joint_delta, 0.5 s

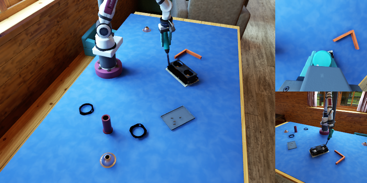R joints -25 16 119 -2 44 -114, 316 177 152, 6 14 -99, 85 51 13, 33. Camera 486 -901 814, -22 67 -71, 95 31 0

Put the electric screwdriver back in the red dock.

R486493500494507517467
